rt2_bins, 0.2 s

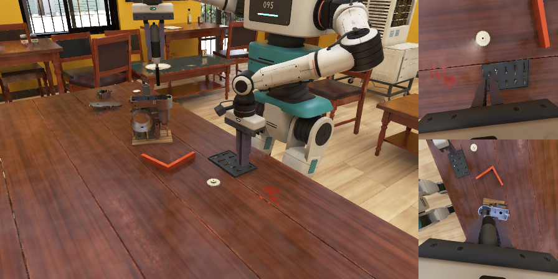R 521 -146 322, 0 0 -100, 91 -42 0, 30. L 417 210 39, -4 -1 -100, 4 -100 0, 9. Base. Camera 1021 870 553, -52 -73 -44, -82 58 1

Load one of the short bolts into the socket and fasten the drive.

0 128 128 128 128 128 128 254 128 127 125 128 128 115 235 128 128 128
